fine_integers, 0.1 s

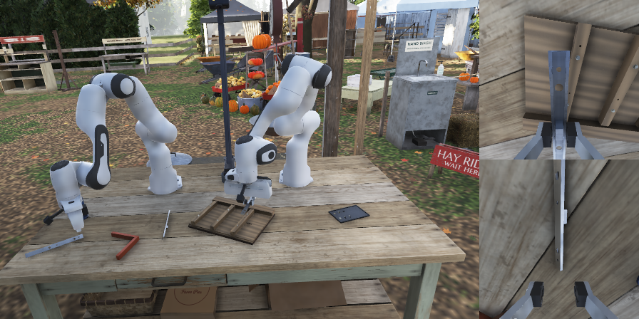R 486 -636 61, 0 0 -100, -83 -56 0, 36. L 448 88 112, 0 1 -100, -34 -94 -1, 16. Camera 1645 69 798, -93 -1 -38, 1 100 -5
48643,-63607,6147,27752,-14723,34,3559,44780,8839,11177,-30805,5470,9,1555

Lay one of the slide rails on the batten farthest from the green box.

48624,-63639,6137,27765,-14732,33,3559,44645,4823,10053,-30499,7253,-25,868
